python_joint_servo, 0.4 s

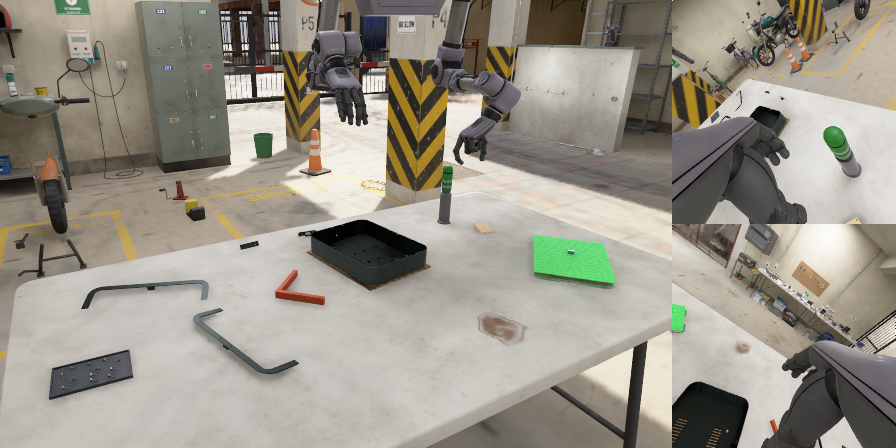R joints -14 7 131 11 -75 -5, 401 -268 424, 9 2 -100, 98 17 9, 96, tips 15 -12 123, 26 105 124, 5 106 125, -16 106 122, -40 102 103. L joints -17 -4 110 29 -95 -93, 258 173 254, 1 8 -100, 7 99 8, 58, tips 15 -10 125, 24 -83 125, 5 -83 125, -11 -40 66, -27 -38 60. Torso joints 779. Base. Camera 1684 -611 641, -91 21 -37, 23 97 -1
right.servo_j([-0.244, 0.123, 2.279, 0.191, -1.301, -0.079])
right.gripper.move(0.096)
right.move_thumb(0.015, -0.012, 0.123)
right.move_index(0.026, 0.105, 0.124)
right.move_middle(0.005, 0.106, 0.125)
right.move_ring(-0.016, 0.106, 0.122)
right.move_little(-0.040, 0.102, 0.103)
left.servo_j([-0.300, -0.064, 1.924, 0.503, -1.662, -1.621])
left.gripper.move(0.058)
left.move_thumb(0.015, -0.010, 0.125)
left.move_index(0.024, -0.083, 0.125)
left.move_middle(0.005, -0.083, 0.125)
left.move_ring(-0.011, -0.040, 0.066)
left.move_little(-0.027, -0.038, 0.060)
torso.move(0.779)
base.move(0.000, 0.000, 0.000)

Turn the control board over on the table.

right.servo_j([-0.243, 0.128, 2.279, 0.192, -1.302, -0.076])
left.servo_j([-0.299, -0.067, 1.923, 0.502, -1.662, -1.623])
left.move_thumb(0.015, -0.011, 0.124)
base.move(0.012, 0.058, -0.032)
